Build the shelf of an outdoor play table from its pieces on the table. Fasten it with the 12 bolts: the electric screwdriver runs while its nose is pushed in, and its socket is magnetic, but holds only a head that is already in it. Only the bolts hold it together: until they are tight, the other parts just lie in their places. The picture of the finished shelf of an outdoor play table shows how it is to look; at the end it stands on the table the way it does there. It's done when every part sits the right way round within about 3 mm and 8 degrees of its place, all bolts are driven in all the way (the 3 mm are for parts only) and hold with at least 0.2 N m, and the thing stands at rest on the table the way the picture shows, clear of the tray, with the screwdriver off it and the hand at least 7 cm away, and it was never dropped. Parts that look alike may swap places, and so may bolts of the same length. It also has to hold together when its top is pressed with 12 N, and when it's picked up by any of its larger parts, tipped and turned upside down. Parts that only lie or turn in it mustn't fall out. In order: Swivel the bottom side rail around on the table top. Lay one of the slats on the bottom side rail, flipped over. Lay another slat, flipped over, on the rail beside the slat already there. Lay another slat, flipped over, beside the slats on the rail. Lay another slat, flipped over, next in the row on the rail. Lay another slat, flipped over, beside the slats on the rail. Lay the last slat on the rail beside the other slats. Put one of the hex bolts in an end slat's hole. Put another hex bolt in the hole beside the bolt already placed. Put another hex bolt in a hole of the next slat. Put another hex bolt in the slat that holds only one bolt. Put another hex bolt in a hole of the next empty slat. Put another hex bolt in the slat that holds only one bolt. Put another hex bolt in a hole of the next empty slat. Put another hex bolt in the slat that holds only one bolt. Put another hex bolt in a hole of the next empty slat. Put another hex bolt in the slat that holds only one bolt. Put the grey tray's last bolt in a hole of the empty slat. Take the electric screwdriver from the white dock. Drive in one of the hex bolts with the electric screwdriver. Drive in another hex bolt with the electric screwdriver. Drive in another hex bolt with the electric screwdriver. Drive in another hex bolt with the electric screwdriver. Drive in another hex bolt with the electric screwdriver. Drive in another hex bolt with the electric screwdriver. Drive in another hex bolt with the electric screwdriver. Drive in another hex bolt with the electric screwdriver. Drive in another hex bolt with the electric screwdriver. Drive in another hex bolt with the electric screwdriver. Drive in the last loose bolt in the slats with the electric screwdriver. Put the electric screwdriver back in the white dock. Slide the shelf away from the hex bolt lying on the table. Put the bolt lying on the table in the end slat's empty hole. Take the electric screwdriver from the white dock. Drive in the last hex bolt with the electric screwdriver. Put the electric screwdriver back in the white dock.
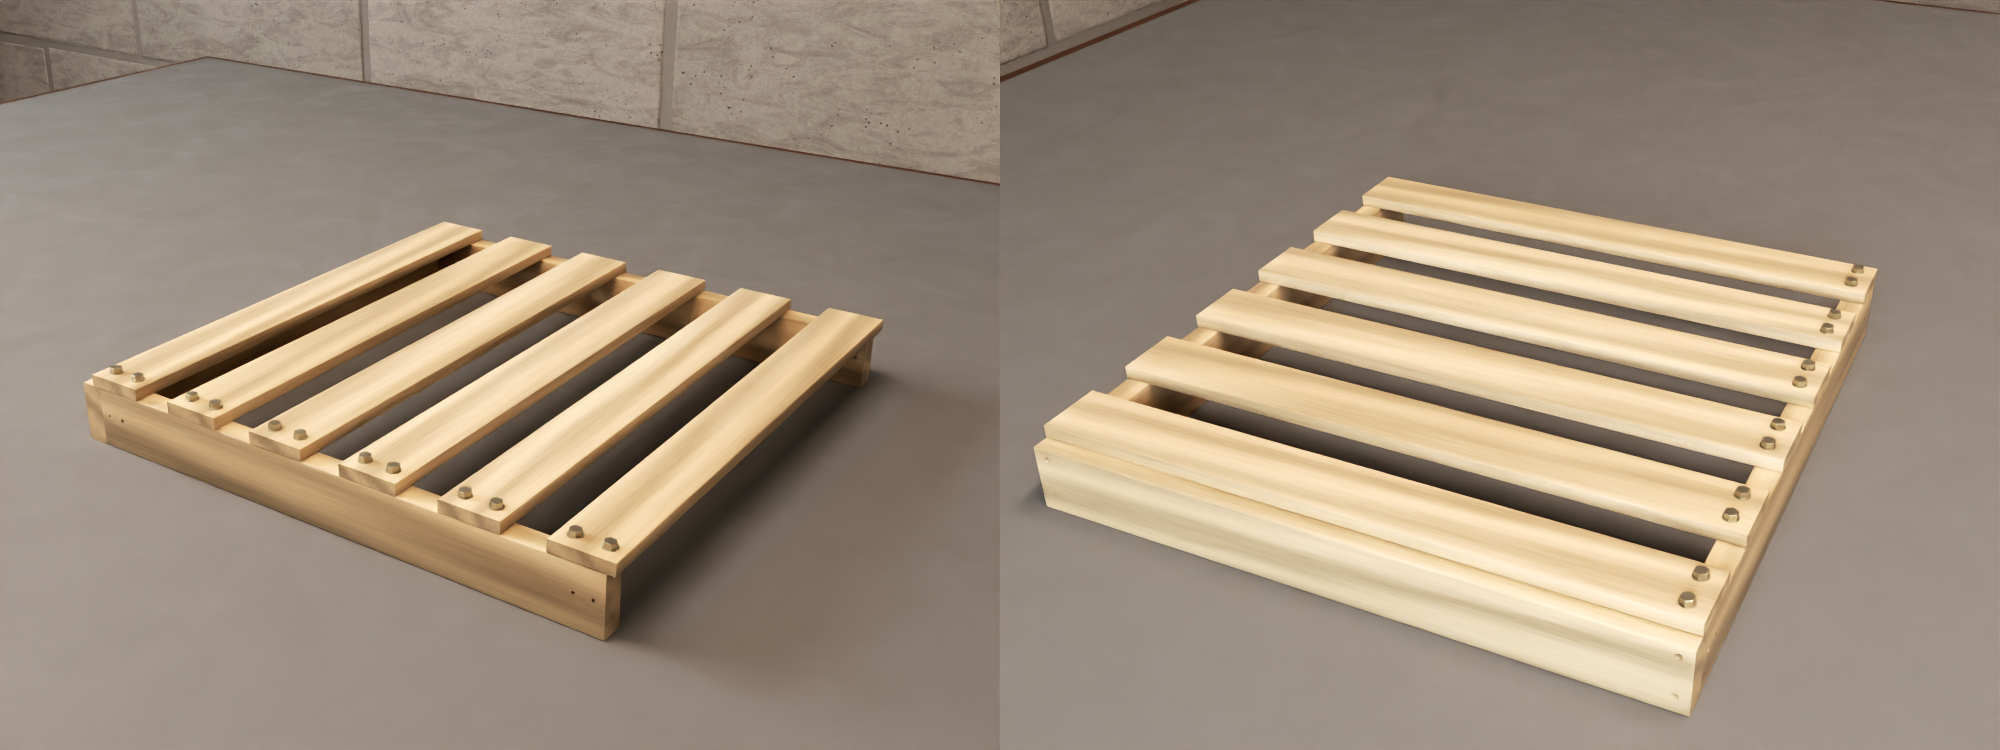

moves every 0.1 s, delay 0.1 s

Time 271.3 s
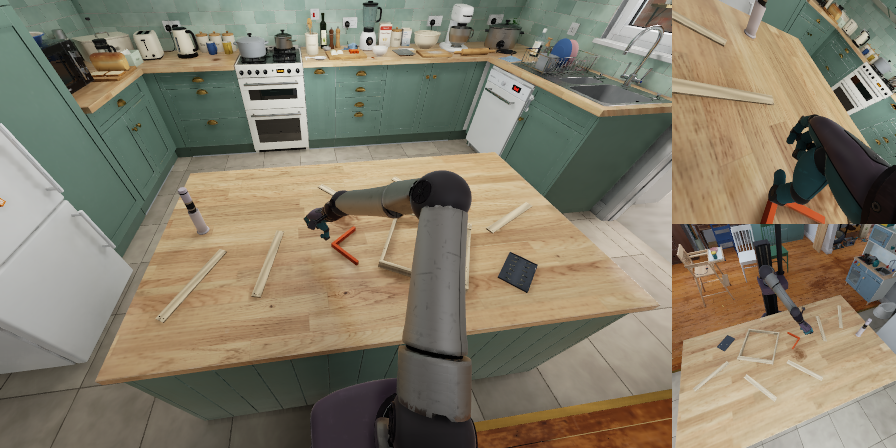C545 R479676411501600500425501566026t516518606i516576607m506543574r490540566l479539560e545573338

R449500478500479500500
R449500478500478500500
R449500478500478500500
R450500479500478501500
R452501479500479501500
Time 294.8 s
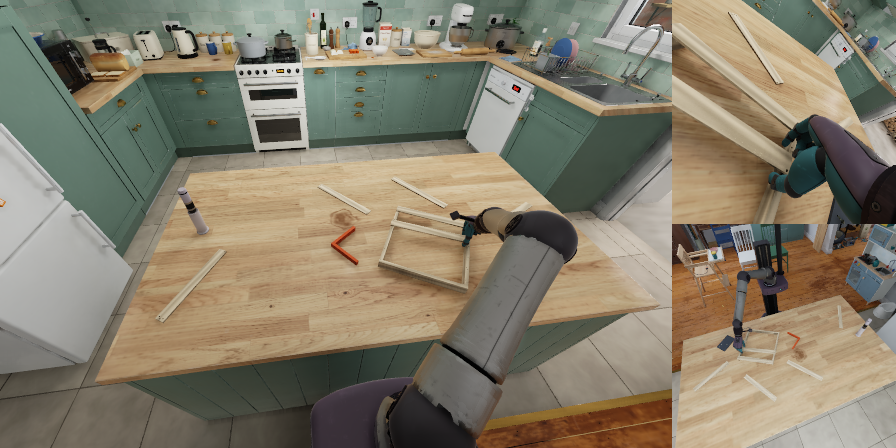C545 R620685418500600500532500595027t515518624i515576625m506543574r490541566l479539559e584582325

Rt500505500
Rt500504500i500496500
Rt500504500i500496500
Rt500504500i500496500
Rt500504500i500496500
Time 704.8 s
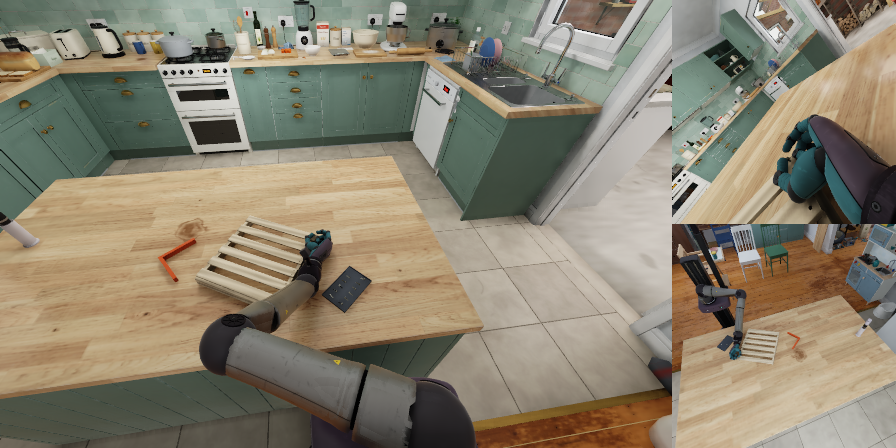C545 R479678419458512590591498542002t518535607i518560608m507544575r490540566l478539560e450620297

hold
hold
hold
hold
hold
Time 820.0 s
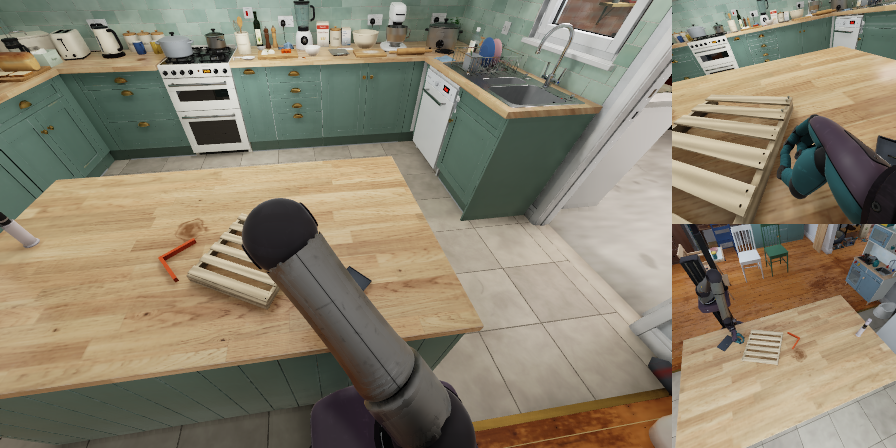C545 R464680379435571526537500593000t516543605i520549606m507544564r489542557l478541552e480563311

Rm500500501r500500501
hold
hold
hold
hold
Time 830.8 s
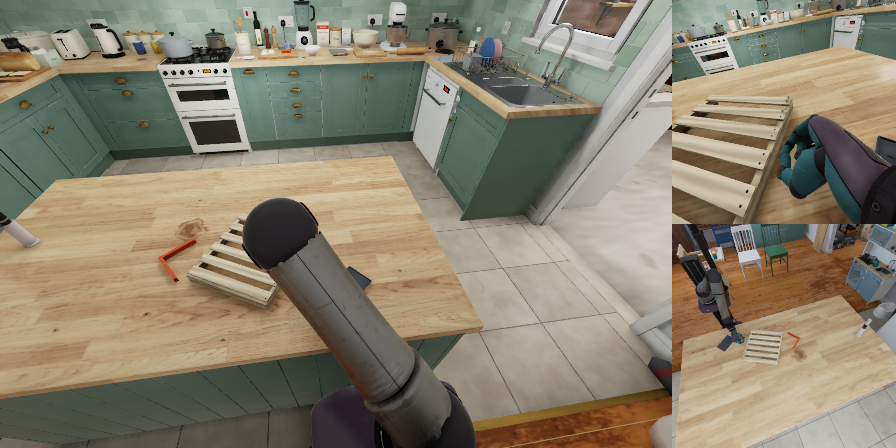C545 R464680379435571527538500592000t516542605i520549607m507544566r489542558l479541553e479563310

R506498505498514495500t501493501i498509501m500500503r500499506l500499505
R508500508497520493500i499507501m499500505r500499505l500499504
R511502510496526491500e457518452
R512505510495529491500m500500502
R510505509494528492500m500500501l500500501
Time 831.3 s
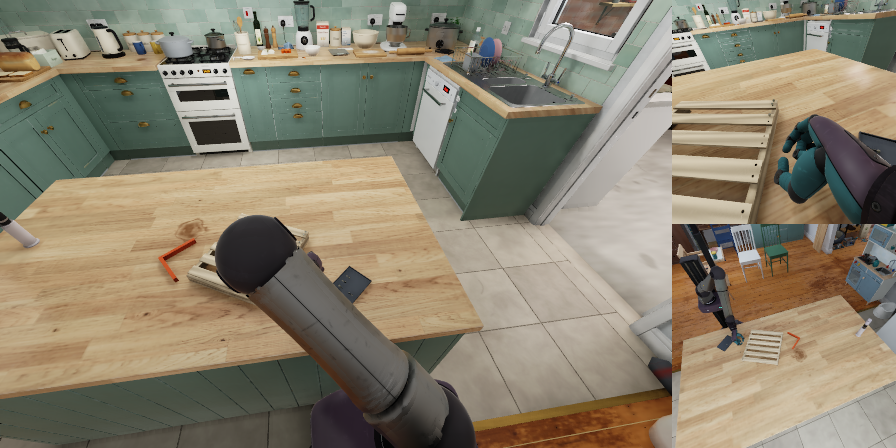C545 R467680383448577537558500582001t517536606i518559608m506543573r490540565l479539559e471564301

R507504509494525494500
R505503511494525495500m500500501e443606428
R505503512493527494500
R508504514492530493500
R511507514491531493500
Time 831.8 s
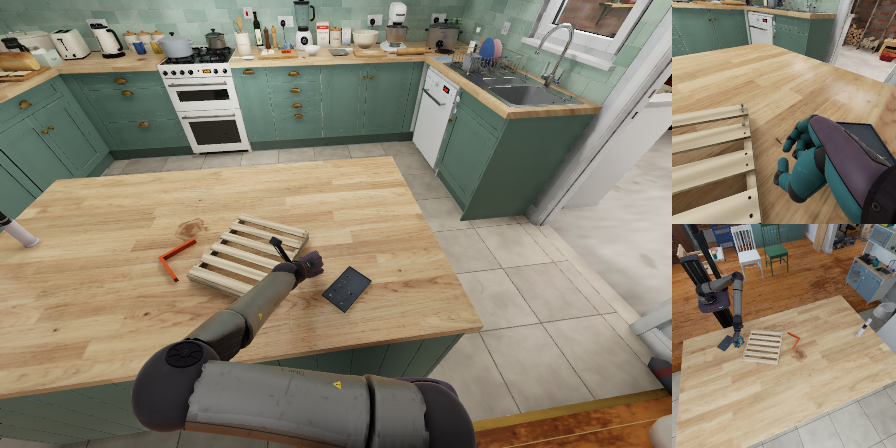C545 R472683388473585544585500552001t517535607i518560608m506543574r490540566l479539560e446599273

R512509513491530495500
R512510511492526496500
R509509508493519497500
R506506505495512498500
R504503502498506500500
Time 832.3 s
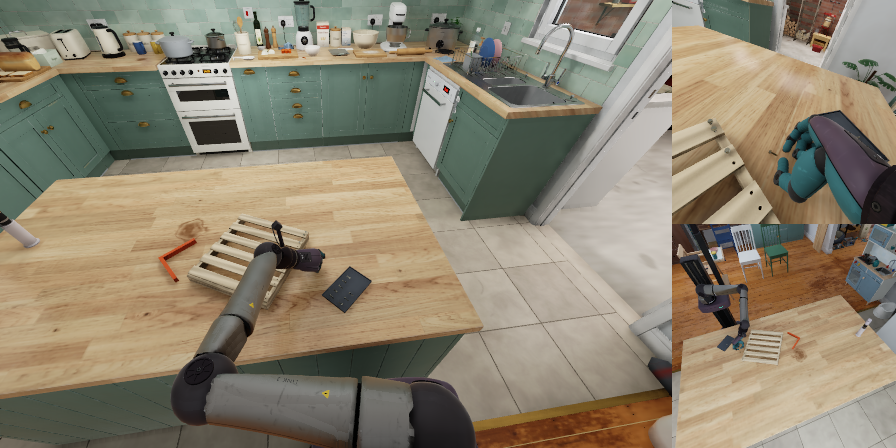C545 R478688393499592538599497511001t517535607i518560608m506543574r490540566l479539560e446621283

hold
hold
R501500500500500500500
hold
hold
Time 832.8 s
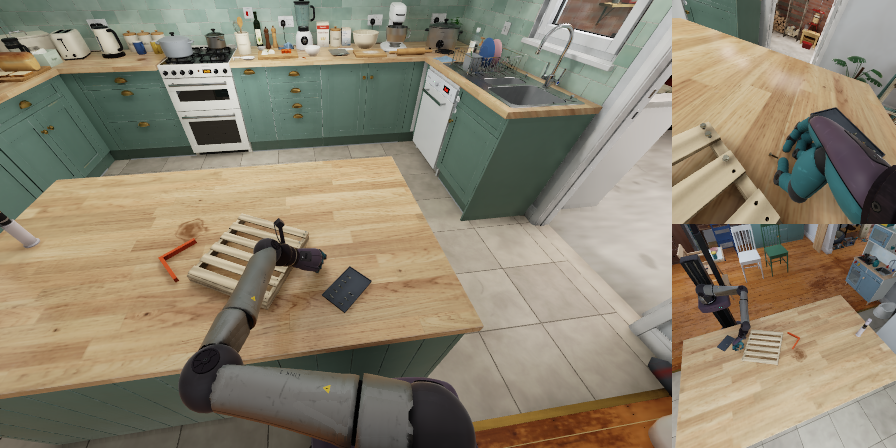C545 R478689394500593538600497508001t517535607i518560608m506543574r490540566l479539560e446621284

hold
hold
Re500493502
Re501476508
Re503462513
Re506455517
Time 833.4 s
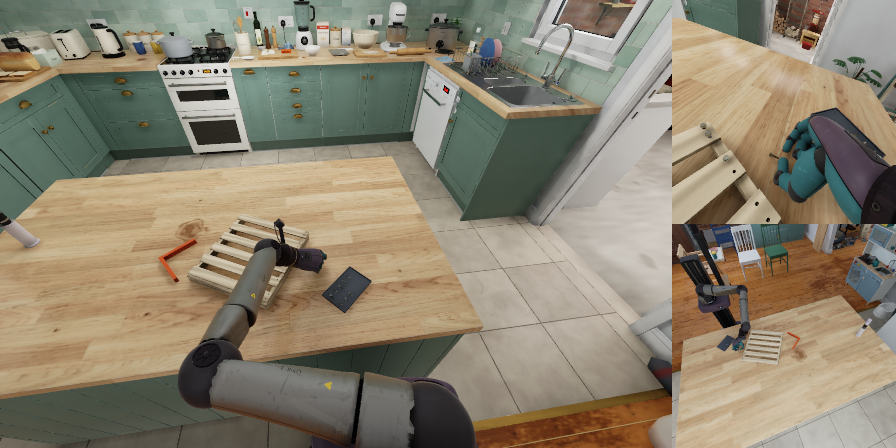C545 R478689394500593538600497508001t517535607i518560608m506543574r490540566l479539560e447615286

Re510456519
Re513459520
Re515461521
Re516463522
Re518467524
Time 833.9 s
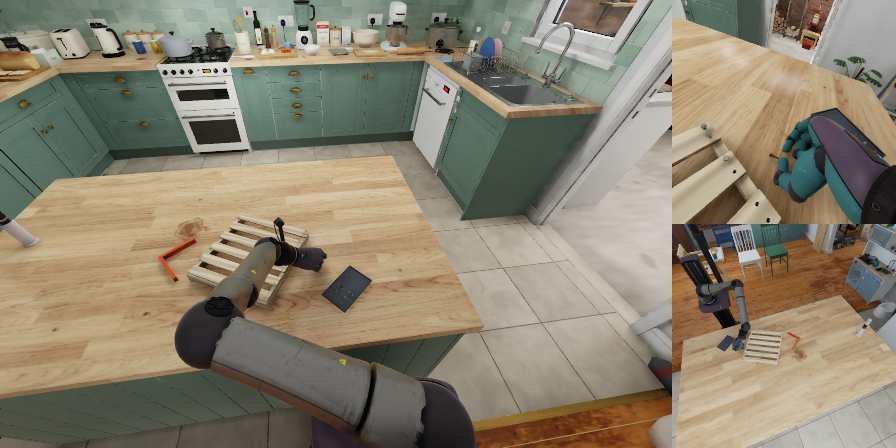C545 R478688394500593538600497508001t517535607i518560608m506543574r490540566l479539560e451598293

Re520469525
Re522472526
Re524474526
R501499499e526477527
Re527479528
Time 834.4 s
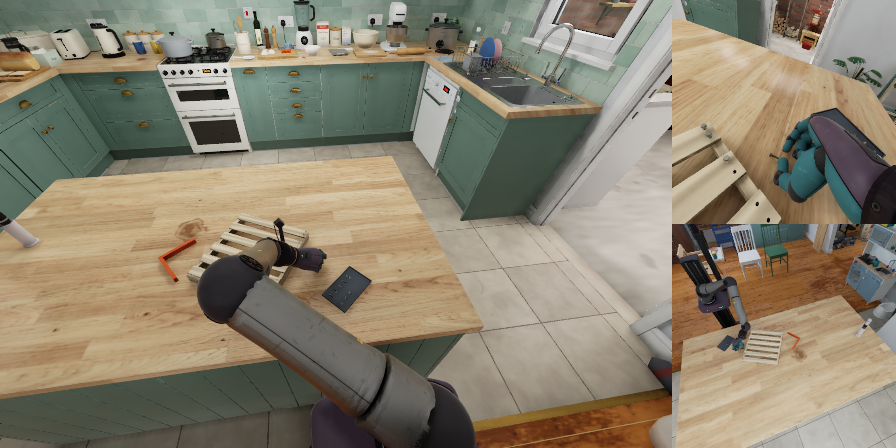C545 R478689394500593538600497508001t517535607i518560608m506543574r490540566l479539560e462583306

Re529481529
Re530485529
hold
hold
hold
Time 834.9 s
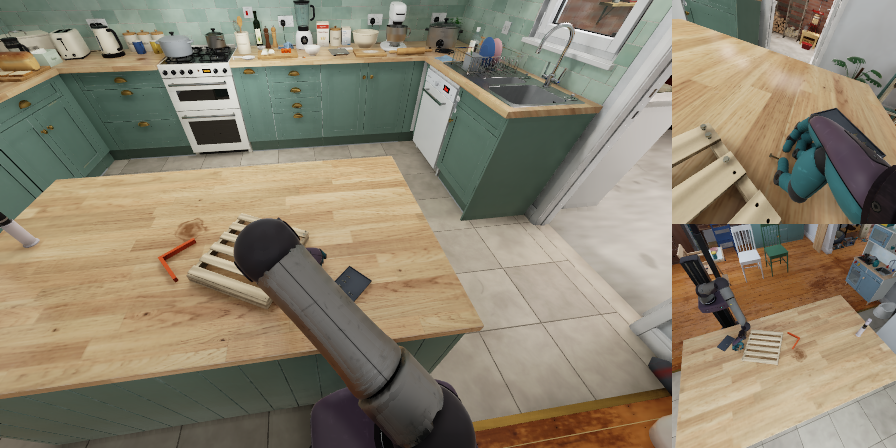C545 R478688394501593538600496507001t517535607i518560608m506543574r490540566l479539560e472576315

R500499499
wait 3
R501498499
R501493499
R501485499e507490500
R501473499
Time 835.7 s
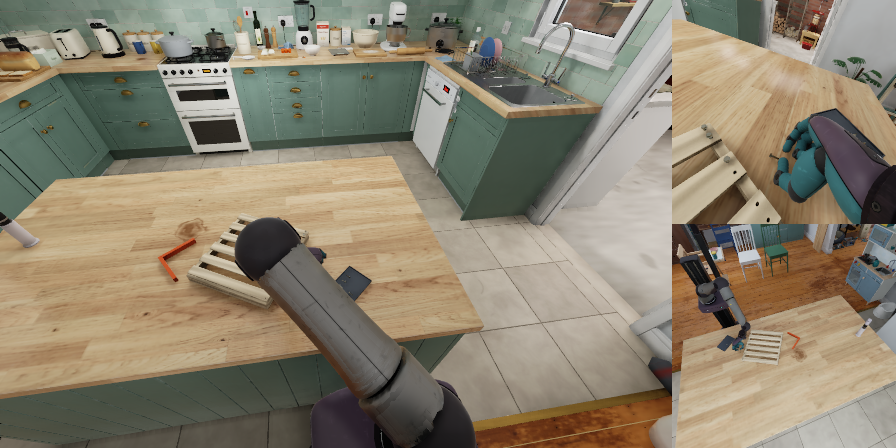C545 R478688394500593538600496508001t517535607i518560608m506543574r490540566l479539560e473576315

R501463500
R501453500
R501449500
R501449499
R502455499
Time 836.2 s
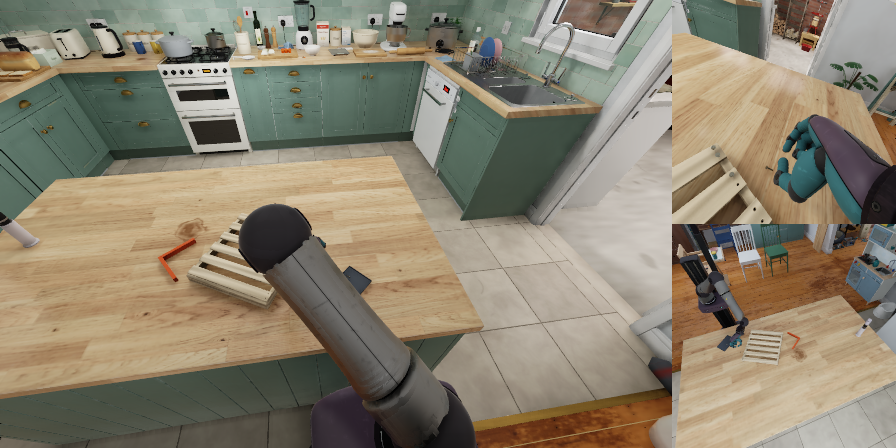C545 R478669394500593538600497508001t517535607i518560608m506543574r490540566l479539560e479563310

R501466499
R501477499
R501487499
R501494499
hold
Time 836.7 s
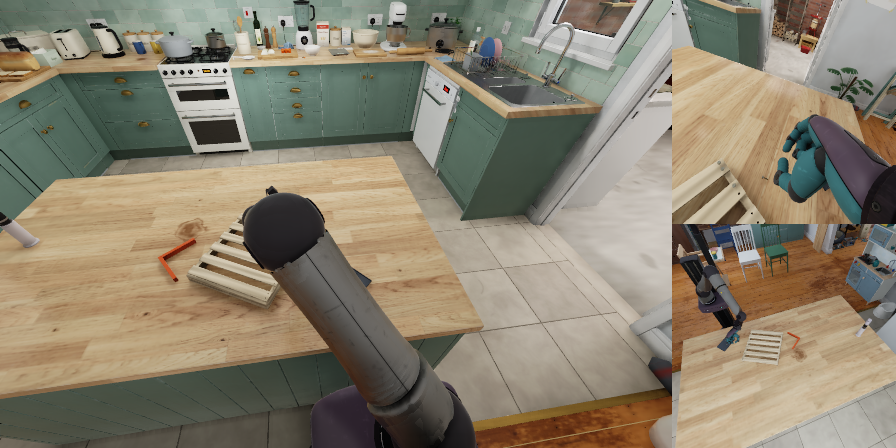C545 R478657394500593538600497507001t517535607i518560608m506543574r490540566l479539560e482558307

hold
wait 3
R503499499499501500500
R506498499498501500500
R511497499496502500500e502499502
R515495499494503500500e501499501
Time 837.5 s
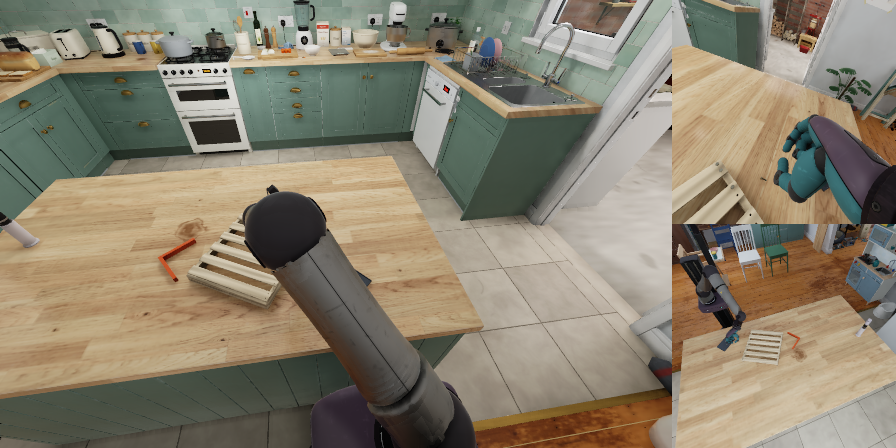C545 R480657393501593536600497506001t517535607i518560608m506543574r490540566l479539560e483557307

R518494498492504500500e500500501
R520494497491504501500e501500500
R520494496489504503500e501499500
R518495495488503505500e501499500
R513497495487501508500e501499500
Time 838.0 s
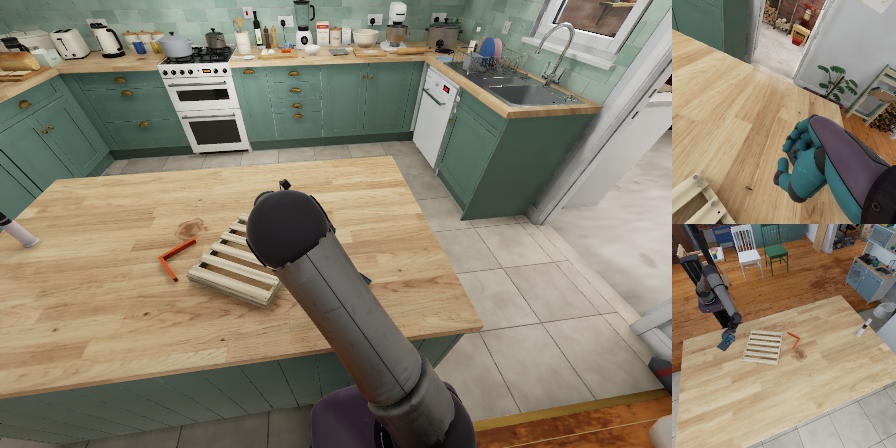C545 R488655392500598521600500501001t517535607i518560608m506543574r490540566l479539560e483557307

R504503494488498512500e501499500
R490511494490494518500e500499499
R473520495494489523500e499499498
R459527496499485527500e498500497
R451529496505484528500e498500497
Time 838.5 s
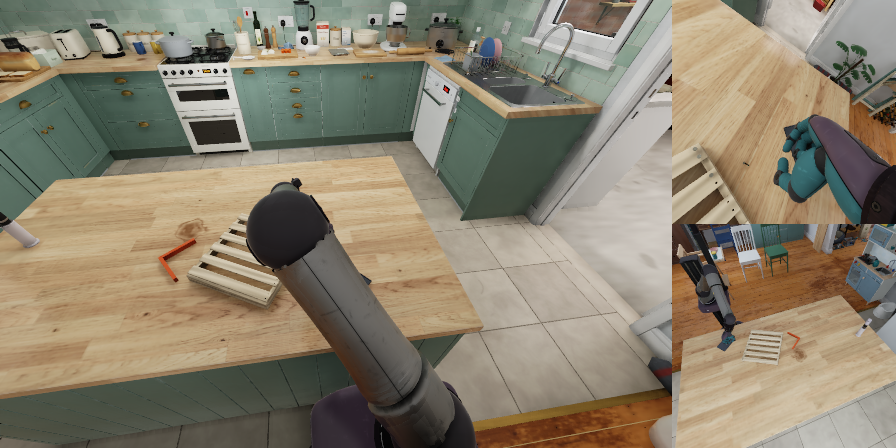C545 R479661389471595507595528511001t517535607i518560608m506543574r490540566l479539560e483557306

R449526497509485527500e498499496
R452520498513487525500e498499496
R458514501517490522500e498499496
R467509503520494519500e498499496
R478504505522497515500e498499496
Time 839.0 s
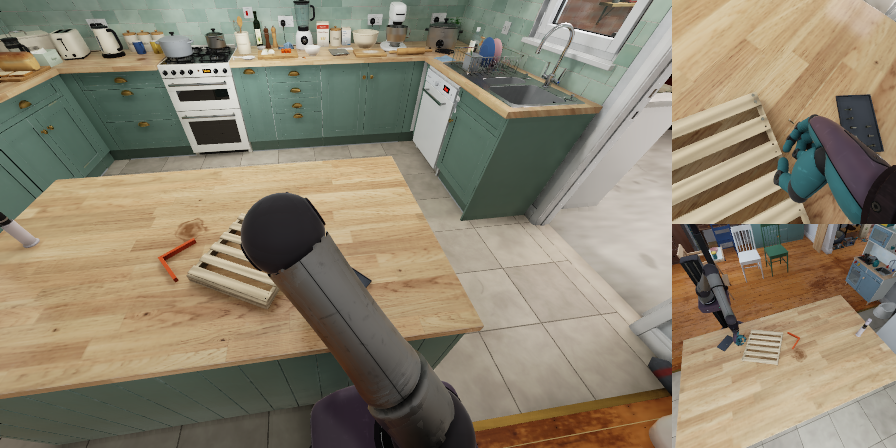C545 R459669390439578514577554534001t517535607i518560608m506543574r490540566l479539560e482557305

R490500506524500511500
R501496507526504506500
R509492508526507502500e497501497
R512489510525510499500e498502500
R512487514523513496500e503503508
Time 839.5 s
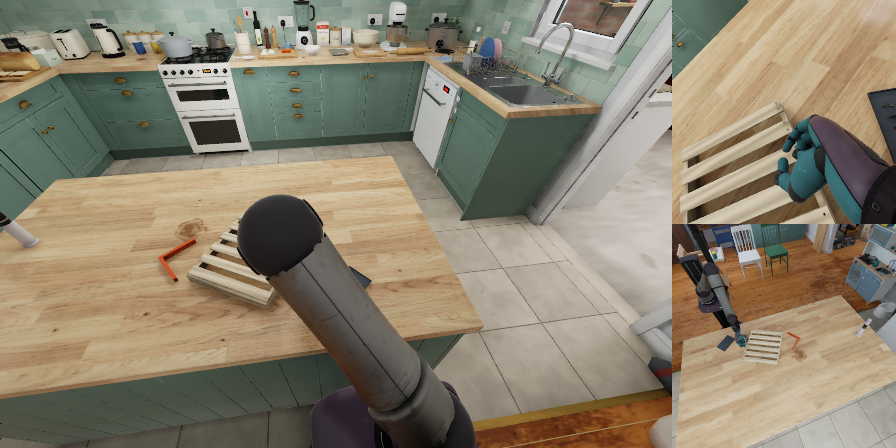C545 R456667395433559545573544552001t517535607i518560608m506543574r490540566l479539560e482556304

R510486516520516494500e507504514
R507487514515518493500e509505518
R509490509508520492500e512505520
R512495501502521490500e513505521
R516499493495521488500e514505520
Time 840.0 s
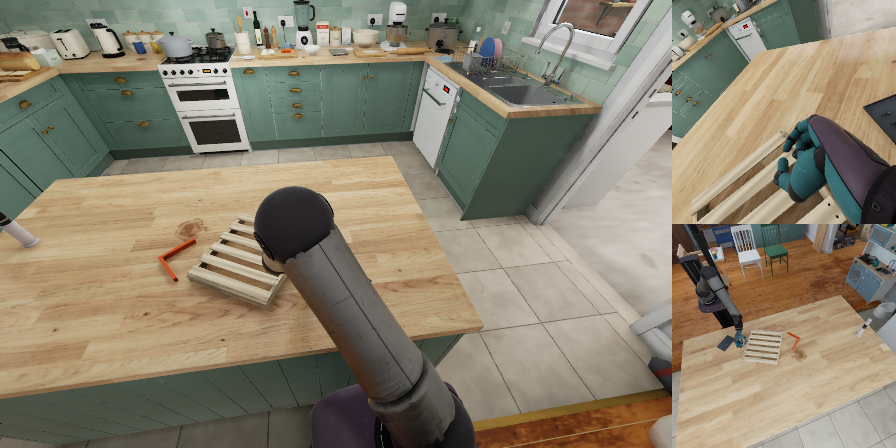C545 R461662402456554572590524537001t517535607i518560608m506543574r490540566l479539560e487558311

R518502487489520487500e515505519
R519500485485517486500e516503517
R519497487483513486500
R517493491482509487500
R516491495483505489500e514500511
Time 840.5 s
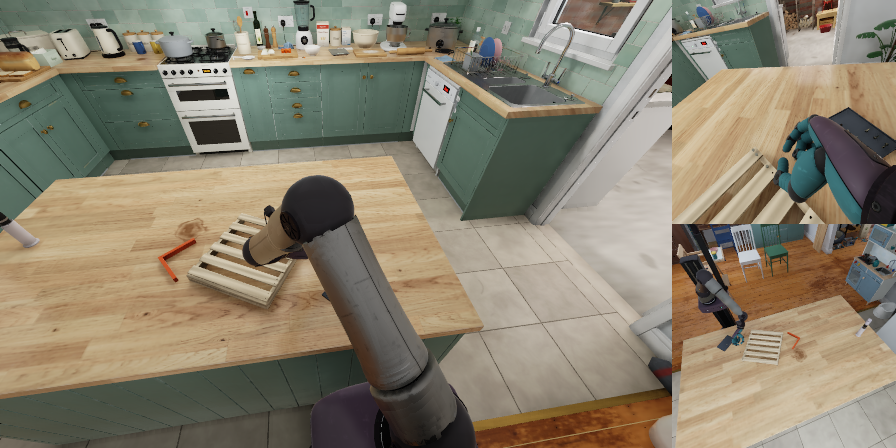C545 R470663396487575565599509510001t517535607i518560608m506543574r490540566l479539560e493558317

R514489498484503491500
R513489499485501492500
R511489500487500493500
R510490499488500495500
R508491499490500496500
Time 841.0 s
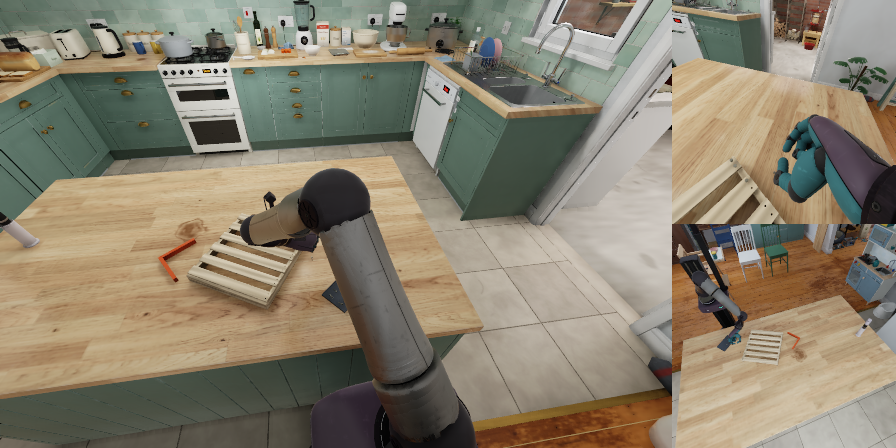C545 R476659395498589546600499507001t517535607i518560608m506543574r490540566l479539560e499558321

R507493499492500497500
R505495499494499498500
R504497499496499499500
hold
R501498499
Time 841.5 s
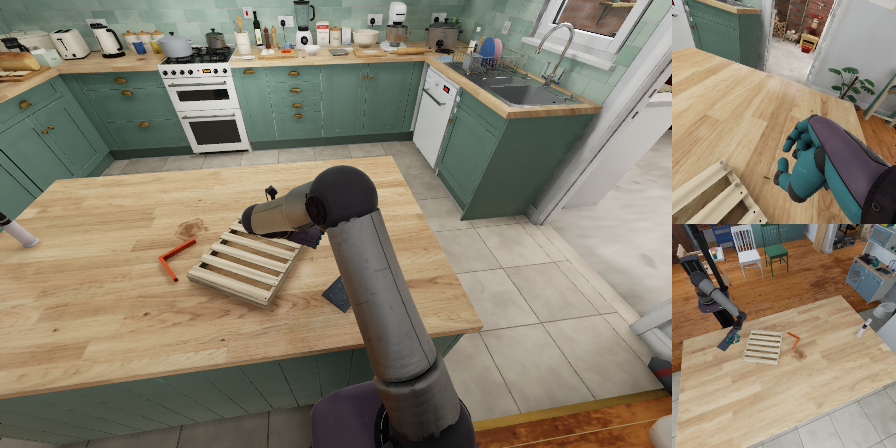C545 R478657394500592538600497508001t517535607i518560608m506543574r490540566l479539560e501558321

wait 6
R501500499
R501503499
R501509499
R501517499
R501528499
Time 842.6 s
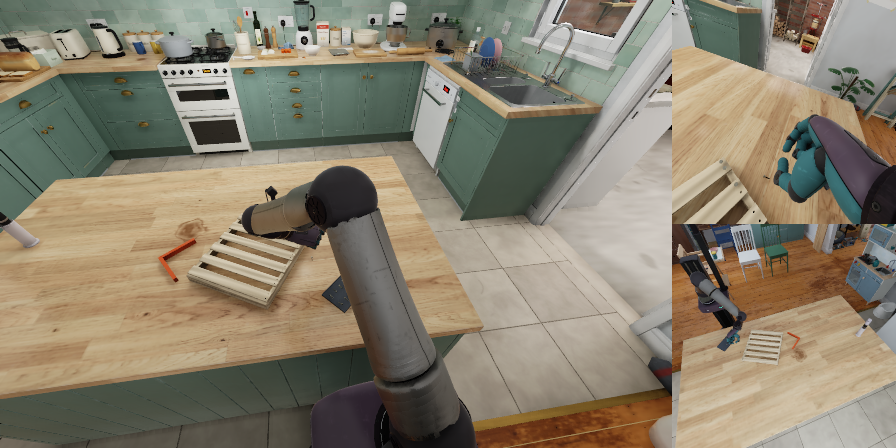C545 R478659394500593538600497508001t517535607i518560608m506543574r490540566l479539560e500559322

R501537499
R502544499
R502545499
R501543500
R501537499
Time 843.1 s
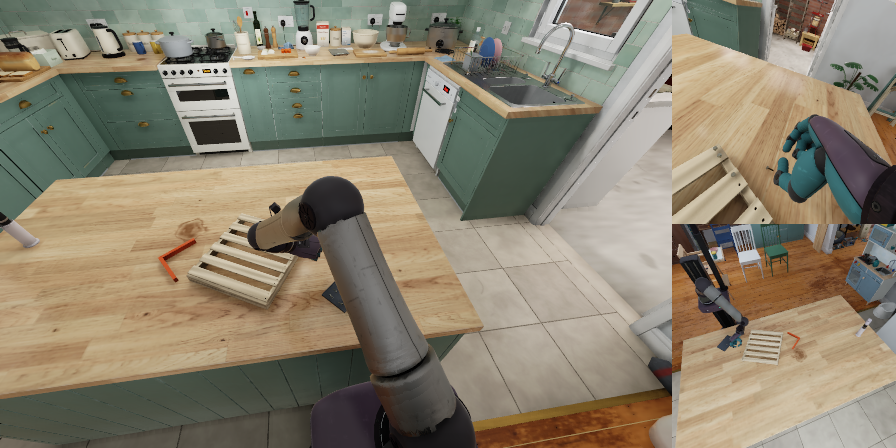C545 R478675394500593538600497508001t517535607i518560608m506543574r490540566l479539560e496567327

R501530499
R501521499
R500512499
R500506499
hold
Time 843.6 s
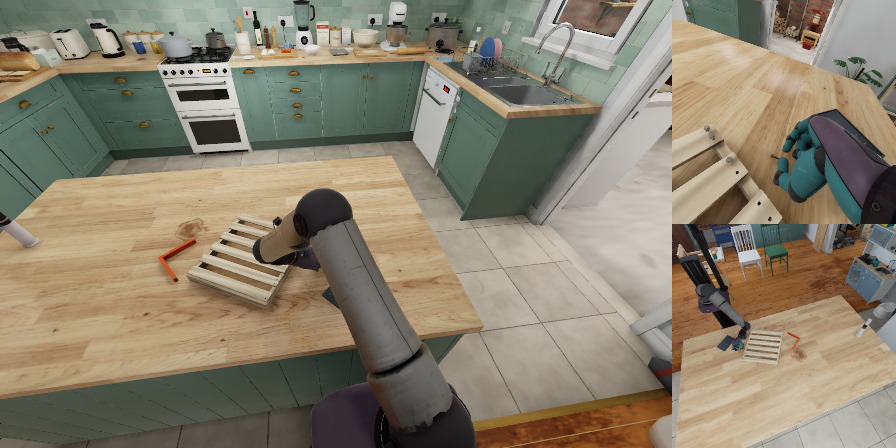C545 R478688394500592538600497508001t517535607i518560608m506543574r490540566l479539560e493576331

hold
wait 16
R501499500
R501499502500502500500
R501500504500503500500
R501501507500505500500
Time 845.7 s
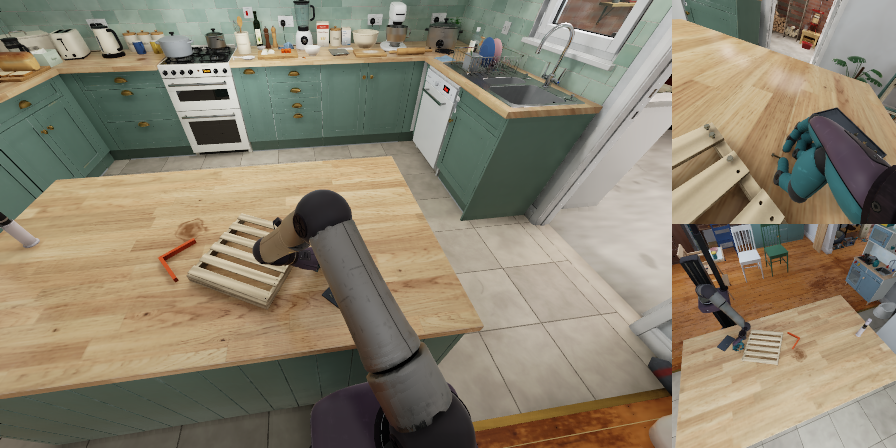C545 R478689395501593538600497506001t517535607i518560608m506543574r490540566l479539560e493577332

R501501510500506501500
R501502510500507501500
R501504508500506500500
R501505504
R501504501
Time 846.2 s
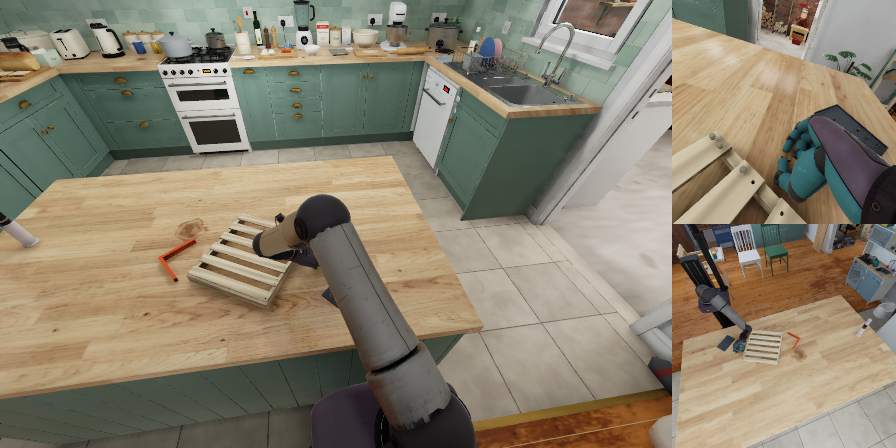C545 R478690399504593538600497498001t517535607i518560608m506543574r490540566l479539560e493580334

R501503500
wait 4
Rt500499500
hold
hold
Rt500503500i500495500
Rt500504500
Ri500495500
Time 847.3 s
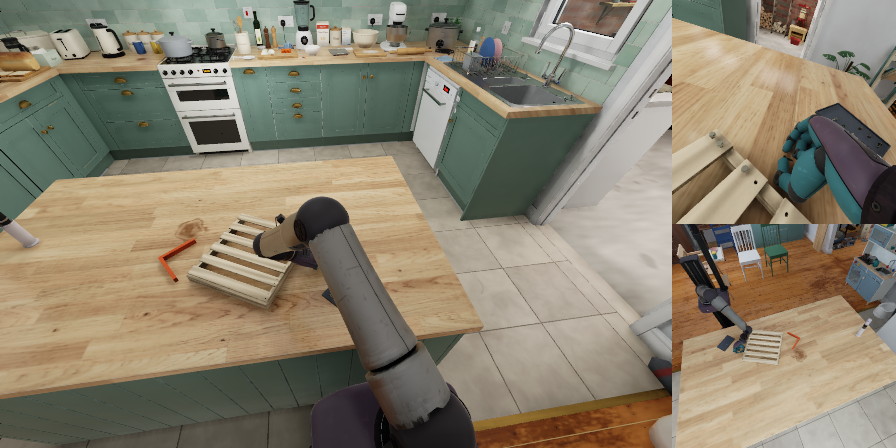C545 R478691399504593538600497497000t517536606i518557608m506543574r490540566l479539560e492582335

Ri501495499
Rt500498500i500499499
Ri500499499m500500498r500500499l500500498
Rt500501499i500498499m500500497r500500498
Rr500500497l500500498
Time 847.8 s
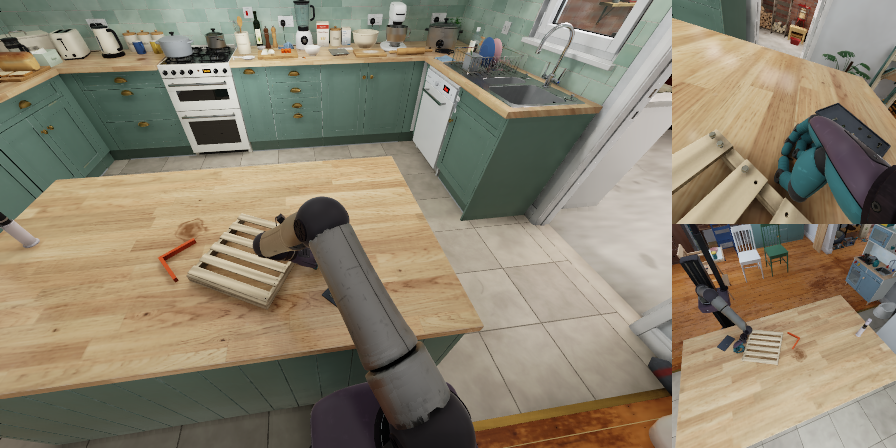C545 R478691399504593538600497497000t517537606i519554607m506543573r490540565l479539559e492582335

Rm500500498l500501498
hold
Rt500501500m500500499
hold
hold
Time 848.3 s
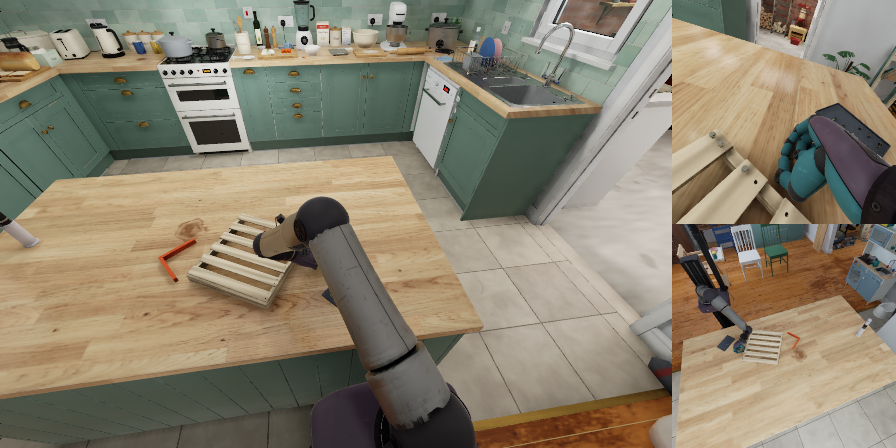C545 R478691399504593538600497497000t517537606i519553608m506544570r490540563l479540556e492582335

Rr500501499
Rm500500499
R500498499
R500496499
R501493499i500498499
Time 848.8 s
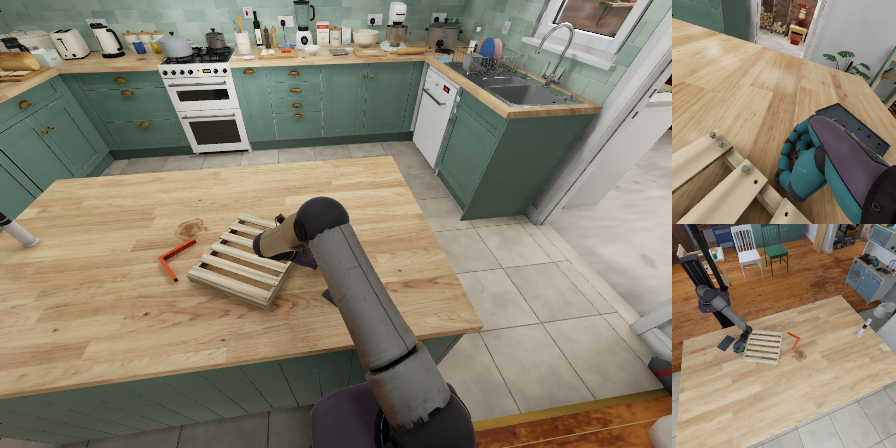C545 R478691399504593538600497497000t517537606i519553608m506544570r490541562l479540556e492582335

R501490499
R502489500
hold
hold
R501499499
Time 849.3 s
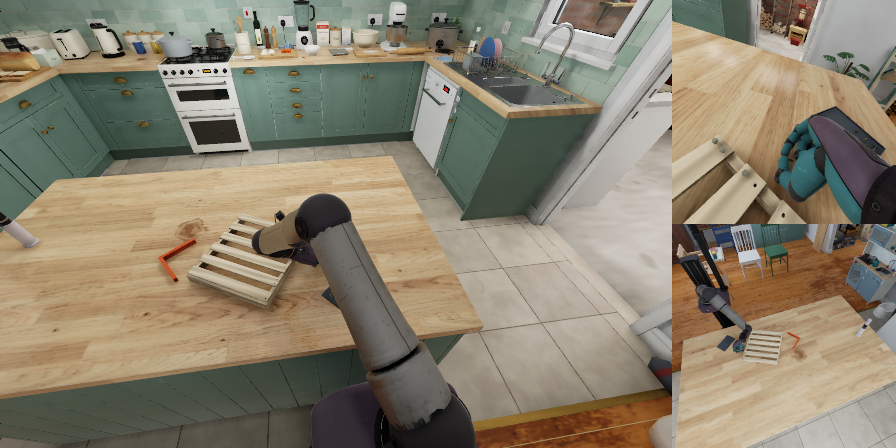C545 R478688399504593538600497497000t517537606i519553608m506544569r490541562l479540555e493580334

Rl500500499
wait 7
R501498499
R501497500
R502496500501499501500
R501493501504495501500
R500488500509491501500e495484488
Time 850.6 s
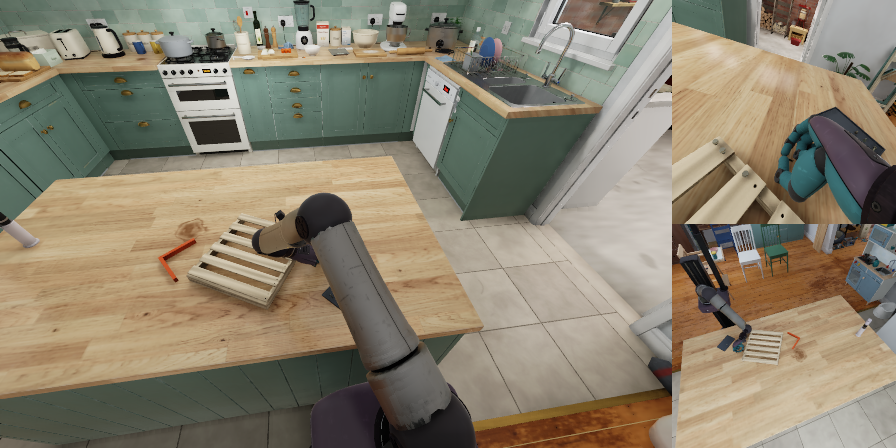C545 R478687399503592538600497498000t517537606i519553608m506544569r490541562l479540555e493579334

R495485500516487501500
R491484500522485503500
R488486501527484505500
R486487503529484506500
R486490504531485508500
